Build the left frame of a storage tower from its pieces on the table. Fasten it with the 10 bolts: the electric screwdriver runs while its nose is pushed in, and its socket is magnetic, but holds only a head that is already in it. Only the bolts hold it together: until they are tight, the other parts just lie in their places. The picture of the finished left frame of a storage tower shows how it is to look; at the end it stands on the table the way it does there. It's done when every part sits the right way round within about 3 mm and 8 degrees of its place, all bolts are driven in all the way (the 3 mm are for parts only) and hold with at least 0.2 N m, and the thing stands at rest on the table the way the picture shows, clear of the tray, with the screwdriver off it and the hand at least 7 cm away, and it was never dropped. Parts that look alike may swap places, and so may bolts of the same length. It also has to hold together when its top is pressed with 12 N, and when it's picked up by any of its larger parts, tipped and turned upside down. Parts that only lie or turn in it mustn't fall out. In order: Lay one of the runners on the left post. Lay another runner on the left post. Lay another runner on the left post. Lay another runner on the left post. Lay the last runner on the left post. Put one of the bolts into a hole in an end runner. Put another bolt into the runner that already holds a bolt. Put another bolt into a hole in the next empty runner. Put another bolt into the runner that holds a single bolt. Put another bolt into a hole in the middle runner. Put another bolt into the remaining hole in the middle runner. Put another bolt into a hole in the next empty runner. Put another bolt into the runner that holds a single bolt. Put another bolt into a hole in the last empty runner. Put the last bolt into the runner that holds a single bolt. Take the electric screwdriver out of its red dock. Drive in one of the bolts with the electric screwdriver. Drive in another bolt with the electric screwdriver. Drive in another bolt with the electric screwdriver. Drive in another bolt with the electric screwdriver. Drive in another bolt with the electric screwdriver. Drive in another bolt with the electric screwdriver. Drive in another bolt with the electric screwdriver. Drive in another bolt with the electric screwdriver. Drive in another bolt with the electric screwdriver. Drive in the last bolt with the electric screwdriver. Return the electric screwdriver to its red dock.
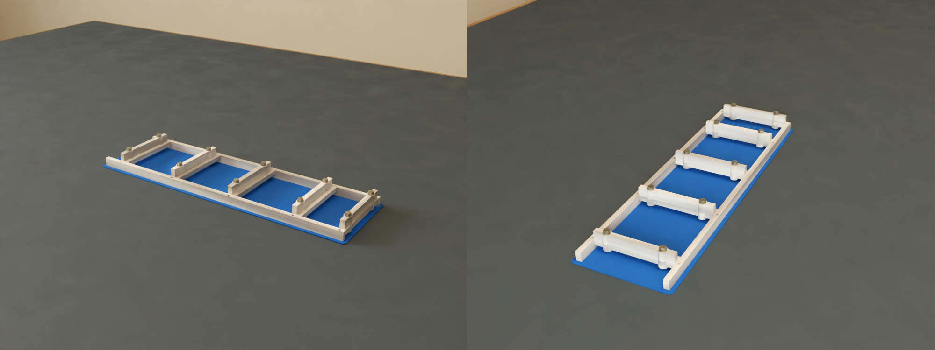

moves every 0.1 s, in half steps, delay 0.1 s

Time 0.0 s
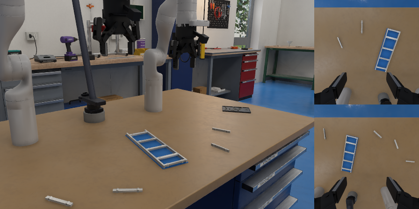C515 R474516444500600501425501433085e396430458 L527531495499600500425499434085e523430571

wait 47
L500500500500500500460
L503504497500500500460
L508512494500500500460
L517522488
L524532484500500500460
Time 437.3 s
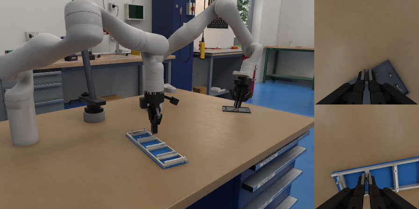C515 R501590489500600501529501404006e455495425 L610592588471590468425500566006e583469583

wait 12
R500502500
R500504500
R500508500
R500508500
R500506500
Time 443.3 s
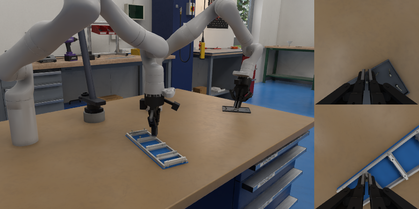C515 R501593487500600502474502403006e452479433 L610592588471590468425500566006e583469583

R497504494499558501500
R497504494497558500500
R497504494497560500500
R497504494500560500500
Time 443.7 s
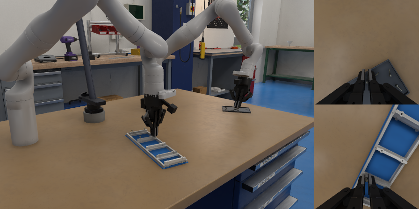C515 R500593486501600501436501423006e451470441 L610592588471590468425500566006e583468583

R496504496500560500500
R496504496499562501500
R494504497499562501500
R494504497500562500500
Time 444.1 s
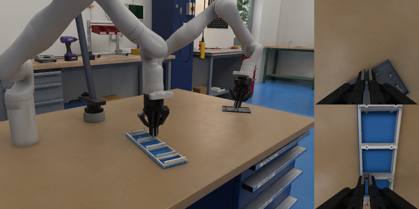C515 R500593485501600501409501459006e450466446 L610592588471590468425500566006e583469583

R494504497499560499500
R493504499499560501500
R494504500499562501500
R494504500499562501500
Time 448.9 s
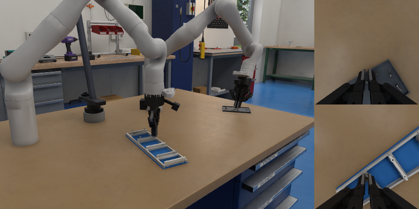C515 R501593487500600502479502402006e447458510 L610592588471590468425500566006e583469583

hold
R500500500500500500500
hold
hold
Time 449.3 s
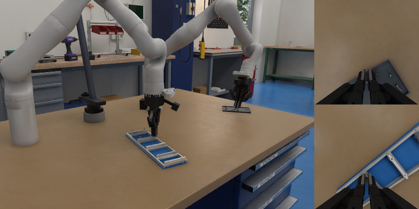C515 R501593487500600501477501403006e447458512 L610592588471590468425500566006e583469583

hold
hold
hold
hold
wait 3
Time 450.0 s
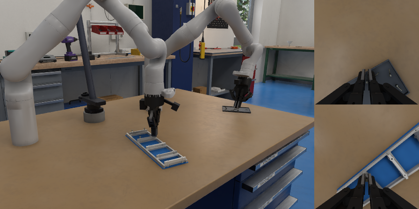C515 R501593487500600501477501403006e447458511 L610592588471590468425500566006e583469583

hold
hold
hold
hold
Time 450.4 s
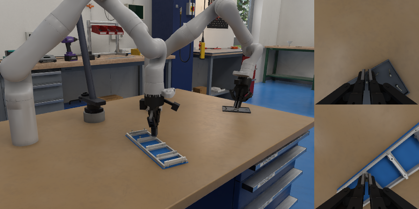C515 R501593487500600501477501403006e447458511 L610592588471590468425500566006e583469583

hold
hold
hold
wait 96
L502504504
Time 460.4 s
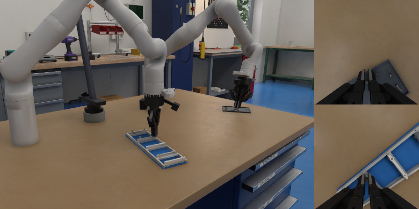C515 R501593487500600501477501403006e447458512 L610592588471590468425500566006e583469583

L503506506
L504508507
L504506504
L503506506
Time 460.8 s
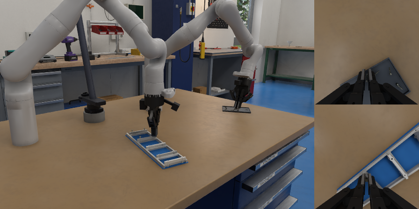C515 R501593487500600501477501403006e447458511 L611593589471590468425500566006e584469583

L503506503
L503508503
L500510500
L500508500
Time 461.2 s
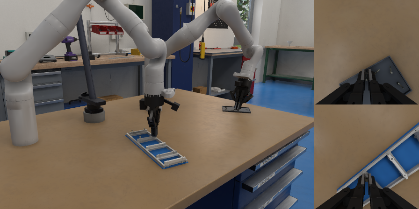C515 R501593487500600501477501403006e447458512 L611595590471590468425500566006e585471584

L499508499
L500508500
L500508500
L500510500
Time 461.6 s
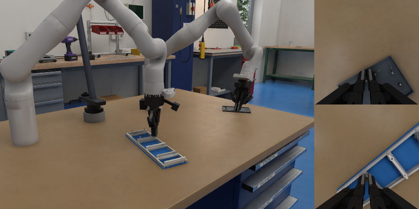C515 R501593487500600501477501403006e447458512 L611596590471590468425500566006e585472584

L500500500
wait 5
L500500500500498500495
hold
L500500500500500500500
hold
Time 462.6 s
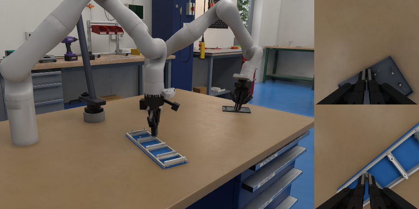C515 R501593487500600501477501403006e447458512 L611596590472590468425500566002e585472584

hold
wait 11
L501498501
L507496504
L514496508
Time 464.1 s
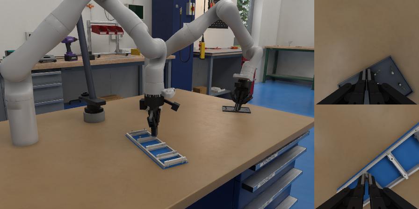C515 R501593487500600501477501403006e447458512 L611596590471590468425500566002e585472584

L519498512
L520502514
L519504509
L511504505
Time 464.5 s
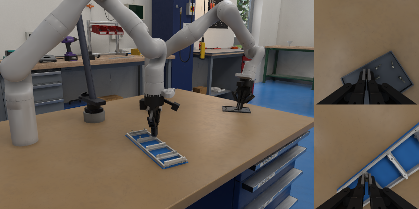C515 R501593487500600501478501403006e447458511 L615596592471590468425500566002e587473586

L504502501
L501502501
L500502500500500500514
L500500500500500500503
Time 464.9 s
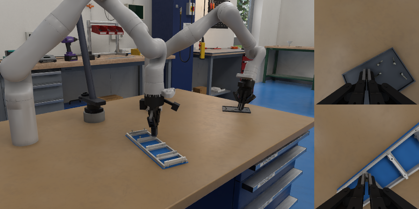C515 R501593487500600501477501403006e447458512 L617596593471590468425500566002e588475587

L499500499501500499500
L498500496510500493500
L498500493521500484500
L497500492530500474500e447452401
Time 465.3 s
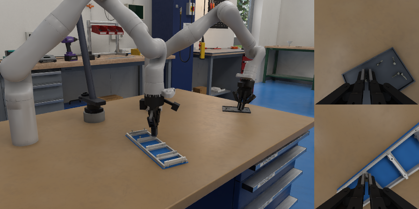C515 R501593487500600501477501403006e447458511 L616596593473592470425500566008e586473585

L494498495537500469500e434458363
L494494495536500471500
L496494496530500474500
L497496500521500484500
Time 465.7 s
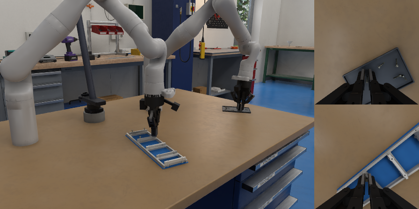C515 R501593487500600501478501403006e447458512 L615596591492599492424500565008e574464563

hold
L500498500
hold
hold
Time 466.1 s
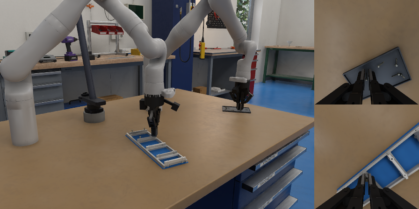C515 R501593487500600501477501403006e447458511 L615595591500600501424499565008e569462557

hold
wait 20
L501500501
L503500503500502500500
L504500504
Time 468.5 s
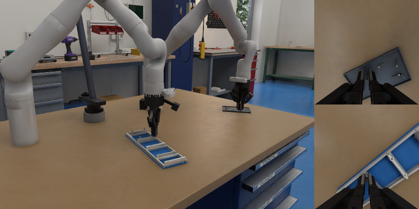C515 R501593487500600501477501403006e447458511 L615595591500600501425499566008e569462556

L503502506
L502504504
L500508503
L500508500
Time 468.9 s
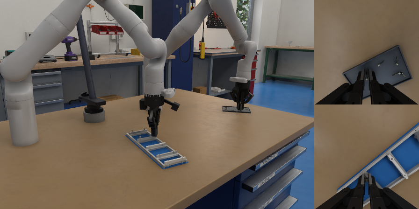C515 R501593487500600501477501403006e447458511 L616596592500600501425499566008e570462557

L499508501
L500508500
L499508501
L500500500
hold
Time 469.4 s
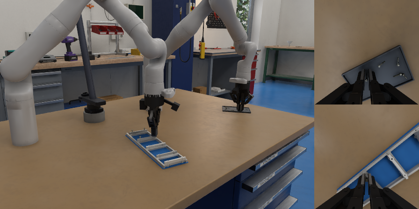C515 R501593487500600501477501403006e447458512 L616597592500600501425499566008e570463557

hold
hold
hold
L500500500
L500500500500502500492
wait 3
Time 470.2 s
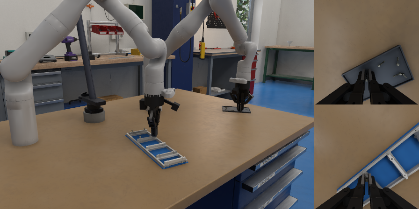C515 R501593487500600501477501403006e447458512 L616597592500600501426499567002e570463557

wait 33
R500500500500500500515
R500500500500500500508
hold
hold
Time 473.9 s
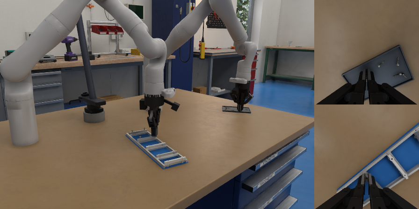C515 R501593487500600501477501403006e447458512 L616597592500600501426499567002e570463557

hold
R500496500 L500496500
R500492500e496500510 L500490500
R501484499500498500500 L500482500499502499500
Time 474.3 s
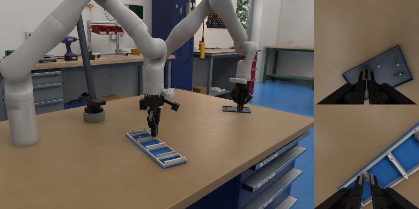C515 R501593487500600501477501403014e447458512 L615597592499600501426499567002e570463557

R501482501500496500500e492496512 L497478494500506500500
R504478501501490499500 L491474489499512501500
R504480501503482497500 L484472479497520503500
R508478497503474494500 L477474472496528504500
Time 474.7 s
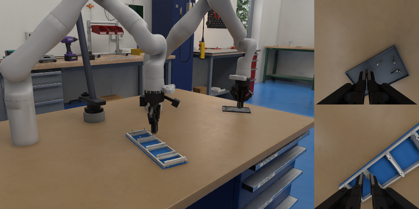C515 R501589488500600502481502402014e445457513 L615592591500600500429500570002e567459558

R508478500503466494500 L471476464495536506500
R511482502504456493500 L465482456492544506500
R516486498503450491500 L462488450490550505500
R516488498504448490500e493480444 L459490445489554506500
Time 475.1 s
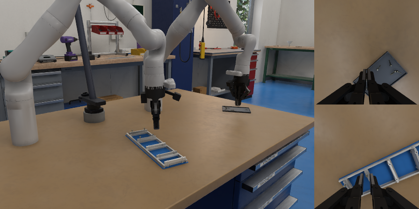C515 R503585488504600505506504400014e443453507 L609587583496600497449501586002e562454559

R516488501502446489500e492476424 L456488445489554506500
R516488498501446487500 L459488445487554505500
R517488502501446487500e491486437 L460492446486552503500
R516488498501448487500 L460492446484552502500
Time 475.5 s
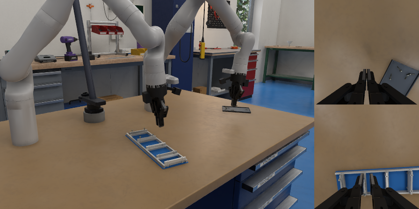C515 R506582488510599509545504411014e441448494 L600585571490599491487507599002e557449562

R516488498500450486500 L459490445484550502500
R514490502500450486500 L460488443483550501500
R514490500498448484500 L460490446483552501500
R513490498498448484500 L460490449483550501500
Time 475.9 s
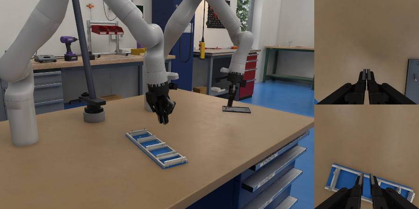C515 R510580489515598513576497435014e440447484 L591583559485598485525518595002e553445565

R516490501498450484500 L460488446482550499500e489490506
R516490501497450483500 L460488446482550499500
R514490500495450482500 L460488446480550498500
R513490501495450482500 L463488446479550496500
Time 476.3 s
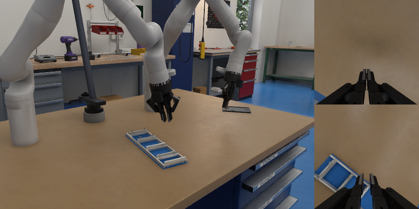C515 R512577489520596518594486468014e438446475 L583581548479596480558529576002e551443566

R514490500495448479500 L462490447477550495500
R516490501495448479500 L460490446477550495500
R514490500492450479500 L457490446477550495500
R516488501491450478500 L456490445476550494500
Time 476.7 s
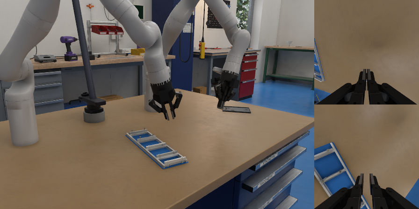C515 R515575489526594523596472506014e436446466 L574578536473593475583536544002e550442569

R514488500491450478500 L457492446476550494500
R514490500491450478500 L460492446474550492500
R516488501489450476500 L460492446471548492500
R514490500491450475500 L459490445471548492500
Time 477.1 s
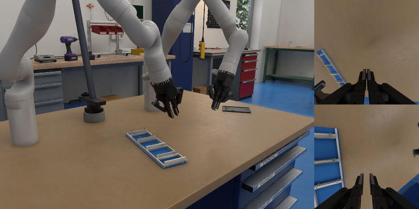C515 R518573489532591527581459543014e435447457 L565576524468590470594535503002e550442570

R514490500489450473500 L459490445473548491500
R514490497488452475500 L459490445471546490500
R516488501486452474500 L459490445469546490500
R516490498486454474500 L459490447471544490500e513508498
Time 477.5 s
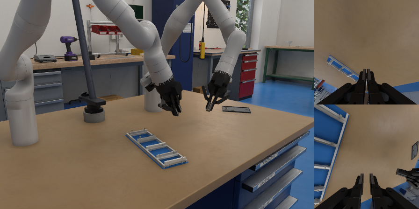C515 R521571489538587532550452572014e433450447 L556574512462585464590525463002e553443572

R516490501488454472500 L462490450473540491500
R516490501486454471500 L466492457476534491500
R517490499484454471500 L475494465480526492500
R516490501484454471500 L481494474484520493500
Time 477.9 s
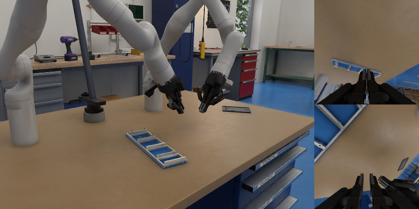C515 R524569488543582537512454588014e431455437 L548572502456581460575508435002e556445571

R516490498485456469500 L487496482489514495500
R514490497483458468500 L493496490491508497500
R516490501481458468500 L496498496497504500500
R517490502482460469500
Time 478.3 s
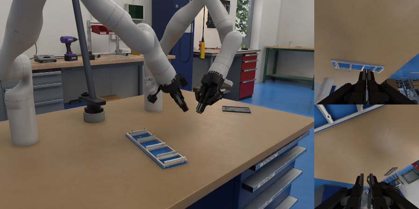C515 R527567487548577542473468591014e430461427 L544571498455579458567499426002e557446572

R517496502482462472500 L500500500
R517500502484468474500
R519502509488474478500
R519508509491480483500
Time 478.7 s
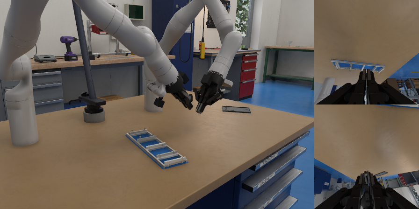C515 R531566488552573545444489582014e430467420 L544571497455579459567499426002e557446572

R517514511493486487500
R515516514496490493500
R513516512498496496500
R512512508
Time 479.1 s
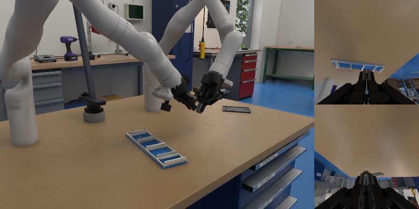C515 R535568490553570547434499575014e434473418 L544571497455579459567499426002e557446572

R507510510500500500500
R506506505
hold
hold
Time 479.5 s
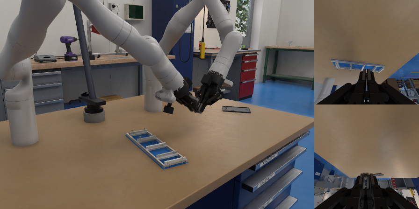C515 R537570492553570548433500575014e436474419 L544571497455579458567499426002e557446572

hold
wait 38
R501504501
R501508501
R503510503
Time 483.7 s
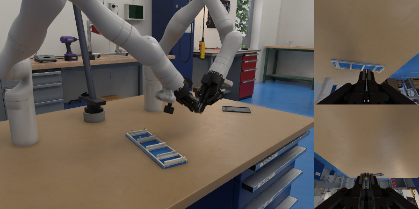C515 R537570492553570547433500575014e436474419 L544571497455579458567499426002e557446572

R503506503
R504504504
R503504503
R503502503
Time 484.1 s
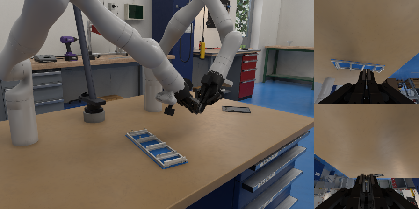C515 R538572492553570547433500575014e438475419 L544571497455579458567499426002e557446572

hold
R501498501500500500486
R500500500
hold
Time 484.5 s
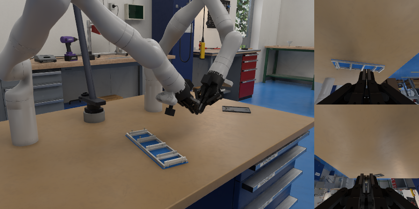C515 R538572493553570547433500575014e438475420 L544571497455579458567499426002e557446572

hold
hold
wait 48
L500500500500500500514
L500500500500500500504
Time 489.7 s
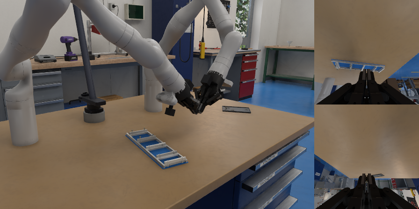C515 R538572492553570547434500575006e438475420 L544571498455579459567499426002e557446572

hold
hold
hold
R501498499 L501498501
R500496497 L503494506
